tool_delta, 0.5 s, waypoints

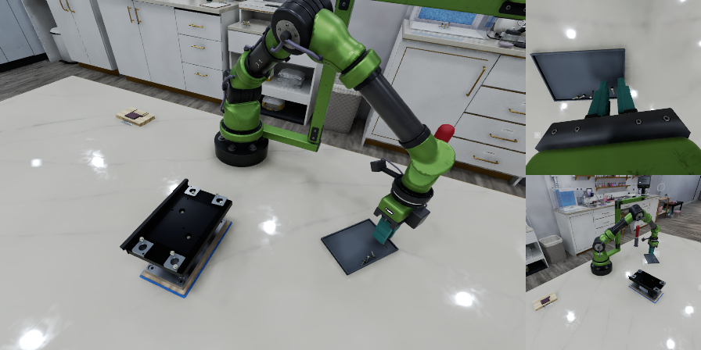R 304 470 346, 0 100 0, 84 0 55, 18. Camera 500, 4 67 74, 100 -6 0

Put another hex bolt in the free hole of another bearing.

R501495514500500499493
